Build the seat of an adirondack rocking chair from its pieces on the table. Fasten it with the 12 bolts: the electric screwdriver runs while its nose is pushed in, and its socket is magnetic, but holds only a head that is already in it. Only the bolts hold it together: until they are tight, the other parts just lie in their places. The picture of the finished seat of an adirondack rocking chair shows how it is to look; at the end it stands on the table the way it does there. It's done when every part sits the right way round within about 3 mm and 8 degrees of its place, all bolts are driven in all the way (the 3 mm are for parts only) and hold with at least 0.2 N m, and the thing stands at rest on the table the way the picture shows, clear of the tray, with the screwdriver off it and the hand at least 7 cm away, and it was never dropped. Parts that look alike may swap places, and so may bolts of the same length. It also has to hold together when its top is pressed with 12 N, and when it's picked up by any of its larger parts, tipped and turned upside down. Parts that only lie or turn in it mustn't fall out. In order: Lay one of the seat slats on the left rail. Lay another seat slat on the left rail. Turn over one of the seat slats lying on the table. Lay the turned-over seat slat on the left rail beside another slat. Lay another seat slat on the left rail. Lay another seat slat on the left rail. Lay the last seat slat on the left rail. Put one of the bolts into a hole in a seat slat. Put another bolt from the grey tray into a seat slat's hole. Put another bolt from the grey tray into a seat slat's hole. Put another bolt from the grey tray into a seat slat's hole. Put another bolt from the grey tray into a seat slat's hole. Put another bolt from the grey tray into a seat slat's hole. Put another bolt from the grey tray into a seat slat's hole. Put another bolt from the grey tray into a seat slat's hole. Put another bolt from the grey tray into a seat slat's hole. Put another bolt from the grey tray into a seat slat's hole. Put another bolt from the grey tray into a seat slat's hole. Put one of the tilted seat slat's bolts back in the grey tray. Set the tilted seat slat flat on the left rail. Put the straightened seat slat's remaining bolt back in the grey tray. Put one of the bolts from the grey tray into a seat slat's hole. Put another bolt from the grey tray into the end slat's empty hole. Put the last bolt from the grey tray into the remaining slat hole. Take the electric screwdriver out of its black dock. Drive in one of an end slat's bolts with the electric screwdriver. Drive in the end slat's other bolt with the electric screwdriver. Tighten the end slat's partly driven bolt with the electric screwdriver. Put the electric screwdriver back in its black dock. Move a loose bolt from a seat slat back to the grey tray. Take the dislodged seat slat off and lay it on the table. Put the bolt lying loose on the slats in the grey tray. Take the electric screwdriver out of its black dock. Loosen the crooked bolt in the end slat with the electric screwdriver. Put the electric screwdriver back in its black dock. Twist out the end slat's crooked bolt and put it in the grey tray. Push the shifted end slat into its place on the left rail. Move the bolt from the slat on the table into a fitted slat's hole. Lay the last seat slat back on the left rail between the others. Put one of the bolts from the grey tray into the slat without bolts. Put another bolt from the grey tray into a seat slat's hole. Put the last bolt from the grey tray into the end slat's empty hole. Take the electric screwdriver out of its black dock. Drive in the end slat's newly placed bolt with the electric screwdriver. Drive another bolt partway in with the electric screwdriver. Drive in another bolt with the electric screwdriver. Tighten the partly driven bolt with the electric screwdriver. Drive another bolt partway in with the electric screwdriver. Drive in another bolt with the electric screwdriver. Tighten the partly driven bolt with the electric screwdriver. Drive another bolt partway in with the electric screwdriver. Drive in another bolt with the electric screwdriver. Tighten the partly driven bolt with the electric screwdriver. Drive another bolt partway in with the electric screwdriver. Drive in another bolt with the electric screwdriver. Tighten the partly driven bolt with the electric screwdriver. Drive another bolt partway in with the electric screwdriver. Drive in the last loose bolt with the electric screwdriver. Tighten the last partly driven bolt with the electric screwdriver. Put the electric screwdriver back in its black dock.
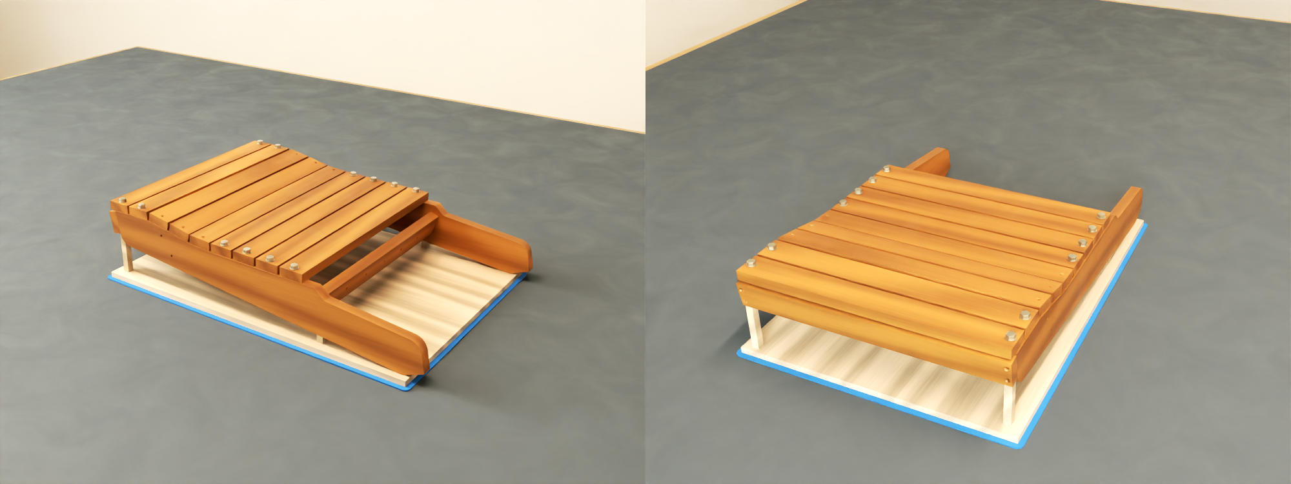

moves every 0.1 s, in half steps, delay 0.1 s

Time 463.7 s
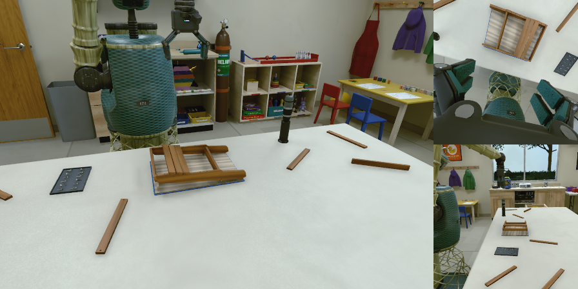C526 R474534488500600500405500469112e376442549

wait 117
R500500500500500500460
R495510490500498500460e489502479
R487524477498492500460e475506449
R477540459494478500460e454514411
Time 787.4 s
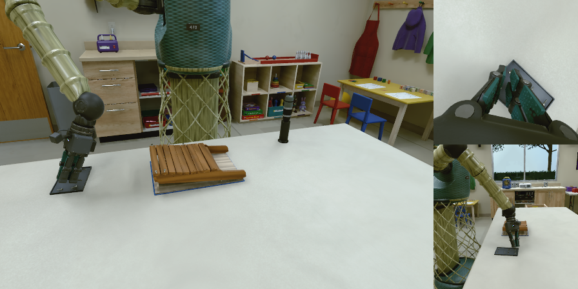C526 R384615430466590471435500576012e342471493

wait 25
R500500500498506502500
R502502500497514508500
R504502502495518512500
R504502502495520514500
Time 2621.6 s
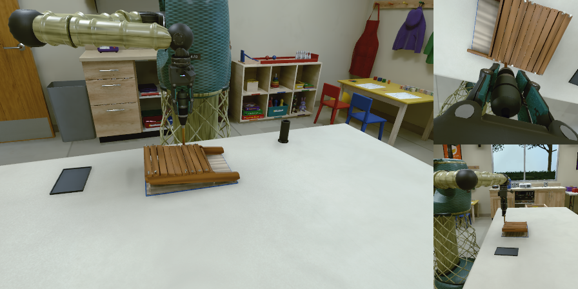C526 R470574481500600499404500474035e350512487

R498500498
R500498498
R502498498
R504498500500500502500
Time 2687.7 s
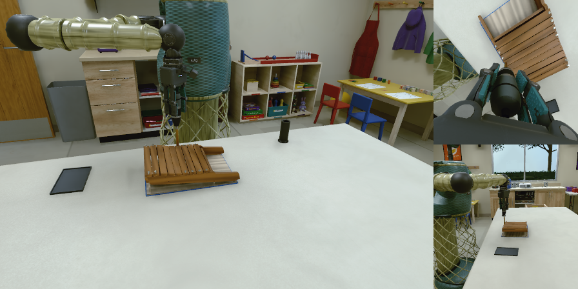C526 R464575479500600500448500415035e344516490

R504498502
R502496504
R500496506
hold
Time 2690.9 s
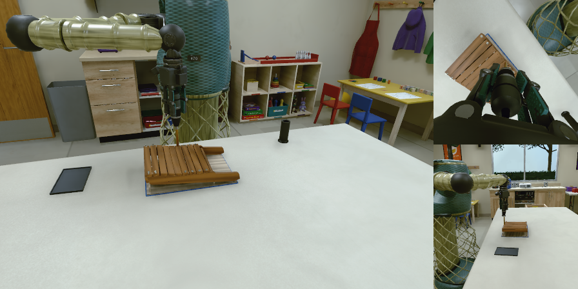C526 R464575480500600500573500568035e344516490

R502500502500604500500
R502500502500602500500e502504500
R502500500500602500500
R502500500500602500500e500504500
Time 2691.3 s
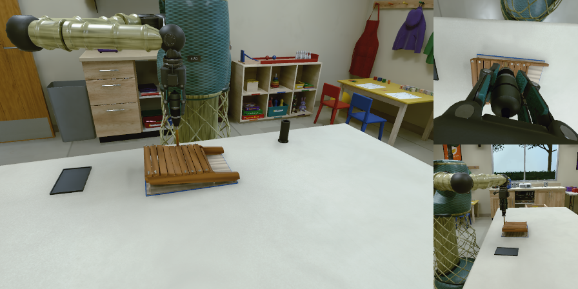C526 R464575480500600500600500497035e344516490

R502498500500604500500
R502498502500600500500e500502500
R502500502500584500500
R502500500500562500500
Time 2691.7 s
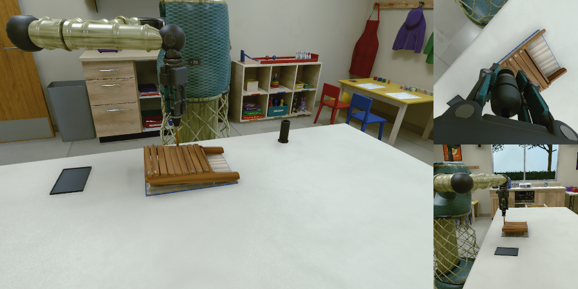C526 R464575480500600500576500435035e344516491

R502500500500536500500
hold
hold
hold
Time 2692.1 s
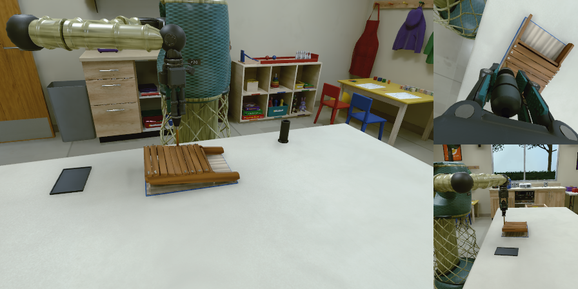C526 R464575480500600500546500411035e345516490

hold
hold
hold
hold
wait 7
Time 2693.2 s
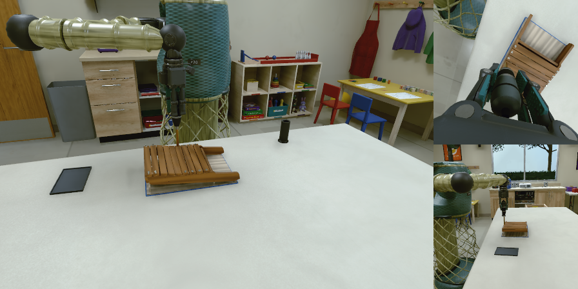C526 R464575480500600500546500411035e345516490

hold
R500498500500498500500
R500494500500496500500
R500490500500496500500
R500486502
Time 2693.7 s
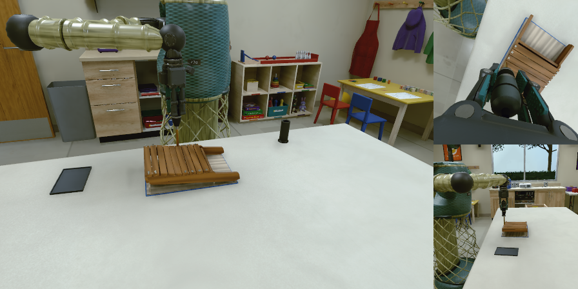C526 R464575480500600500547500412035e344516490

hold
R502494500
hold
hold
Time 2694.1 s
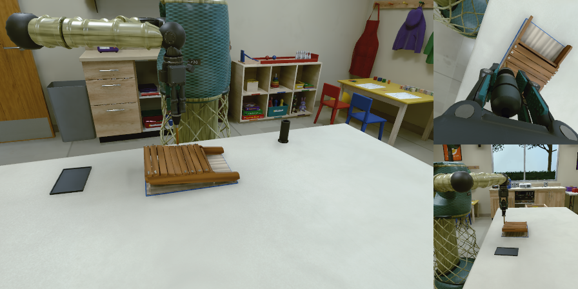C526 R464573480500600500548500412035e344515490

R500498502
R500498502500498500500
R500498500500482500500
R500498500500460500500
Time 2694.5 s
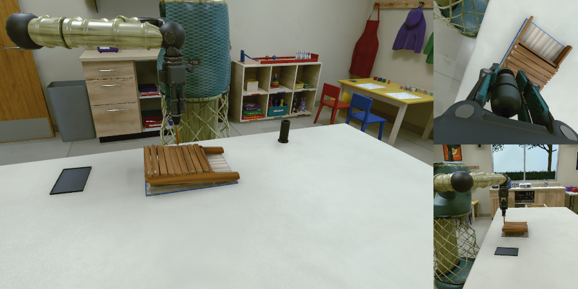C526 R464574480500600500550500413035e344515490

R500498502500432500500e498506500
R500498502500412500500
R500498500500400500500e498506500
R500498500500398500500
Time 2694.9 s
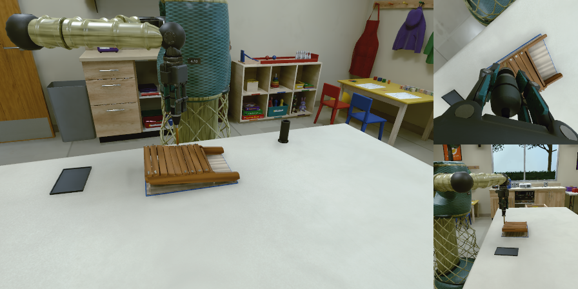C526 R464574480500600500583500444035e344515490

R498496500502398500500e498506502
R498498500502400500500
R500498500500398500500
R502494498500396500500e502502498
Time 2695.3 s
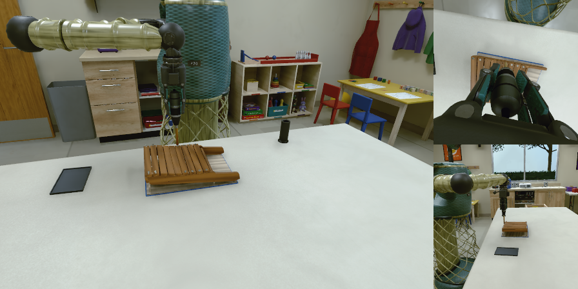C526 R464574480500600501599500516035e344517491

R502498502500398500500
R500498500500398500500
R500498500500400500500e500506500
R502498500500398500500
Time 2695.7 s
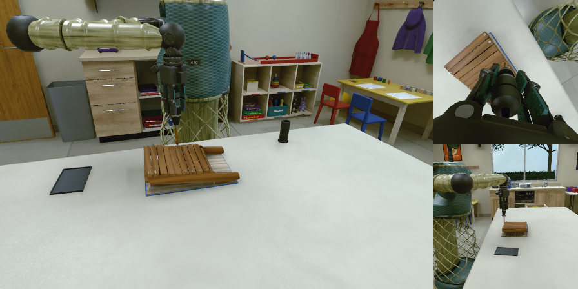C526 R464574480499600500552500586035e344516491

R502498500500398500500
R502494498500398500500e500502500
R502498500502398500500
R500498500502398500500
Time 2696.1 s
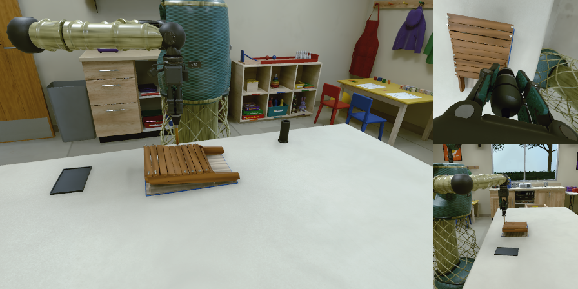C526 R464574480500600500478500598035e344518490

R502496500500396500500e500502498
R502498502500398500500
R502498502500398500500
R502500502500398500500e500506500
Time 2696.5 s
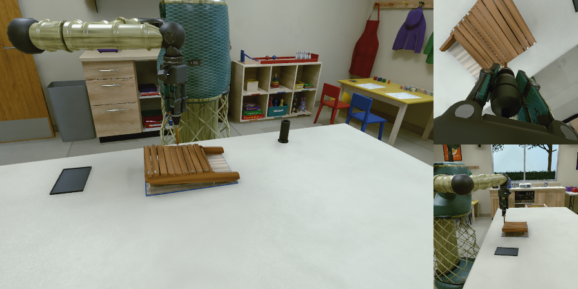C526 R464574479500600500416500555035e345518490

R502496502500398500500
R502498502500398500500
R502496500500398500500e500502500
R502498502500398500500
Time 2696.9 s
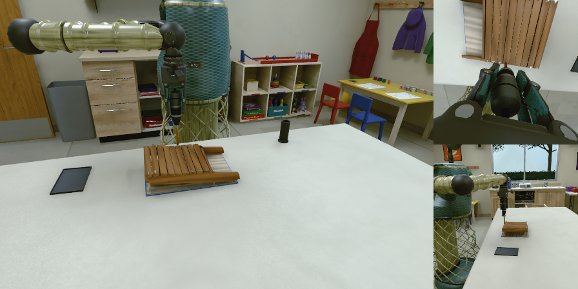C526 R464574479500600500400500491035e345519490

R500498502500396500500
R500496502500412500500e500502500
R500498502500432500500
R500498500500456500500
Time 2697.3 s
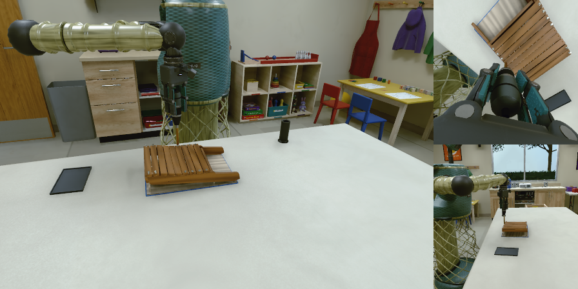C526 R465574480500600500437500423035e345520490

R500500500
R500502500
R500502500500500500500
R500502502
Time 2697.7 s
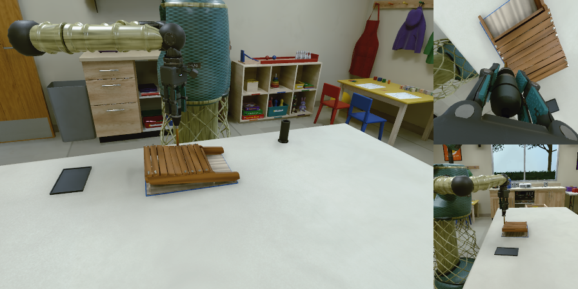C526 R464574480500600500448500415035e344520490

R498500502
hold
R500496498
hold
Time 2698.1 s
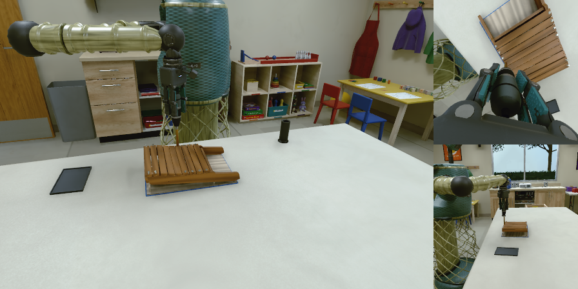C526 R464575480501600500448500415035e344520491

R504496498
R504496500
R504496502
R504496504
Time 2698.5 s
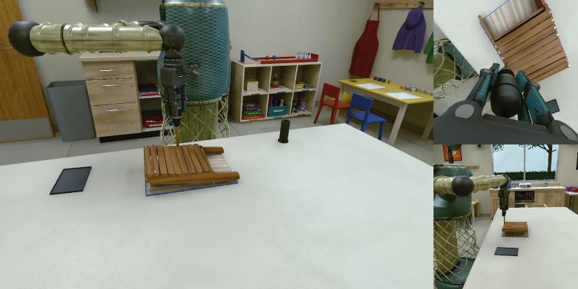C526 R464575479500600501448501415035e345520490

R502496506
R500496504
R498496502
hold
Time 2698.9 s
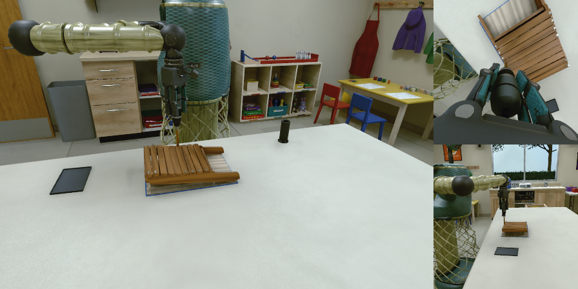C526 R465575480500600499448499415035e345520490

R500498498
hold
R502498500
hold
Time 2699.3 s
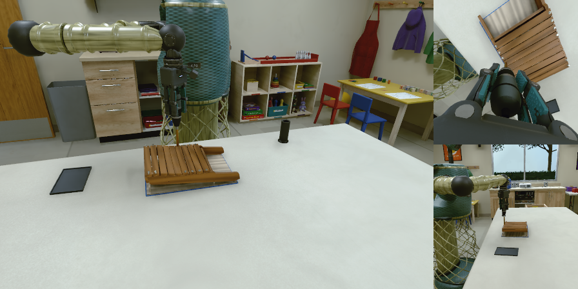C526 R464575480500600500448500415035e344520490

hold
R502500500500514500500
R500500500500536500500e500506500
R500500500500562500500
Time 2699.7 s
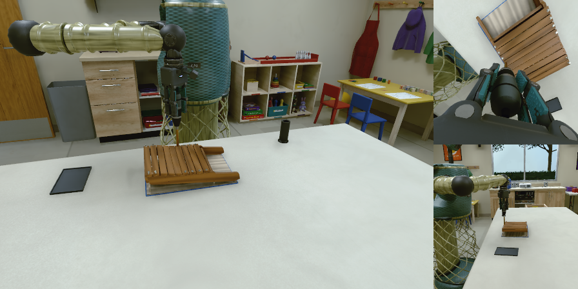C526 R465575480500600500441500419035e345520490

R500500500500584500500e500502500
R500500500500598500500
R500500500500602500500e500500500
R500500500500602500500
